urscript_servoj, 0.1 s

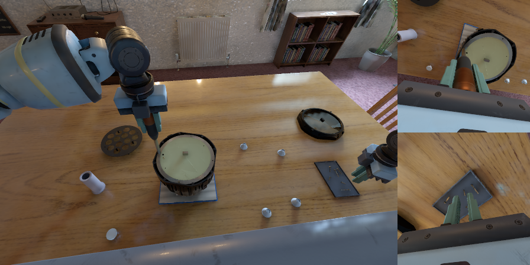R joints 96 85 -109 86 91 -59 122, 354 -607 65, 0 0 -100, -85 52 0, 16. L joints 109 24 -86 95 92 -95 71, 482 83 281, 0 0 -100, 0 -100 0, 30. Torso joints 471. Base. Camera 146 -9 628, 65 -8 -75, -12 -99 0
servoj([1.6749, 1.4883, -1.9006, 1.5035, 1.5933, -1.0342, 2.1328]) # right
rq_move(218) # right
servoj([1.9108, 0.4264, -1.4952, 1.6648, 1.5999, -1.6533, 1.2351]) # left
rq_move(185) # left
set_torso([0.471])
set_base([0.000, 0.000, 0.0000])

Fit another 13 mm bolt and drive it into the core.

servoj([1.6759, 1.4870, -1.8996, 1.5018, 1.5939, -1.0357, 2.1323]) # right
servoj([1.9030, 0.4283, -1.4999, 1.6665, 1.5920, -1.6433, 1.2337]) # left
rq_move(255) # left
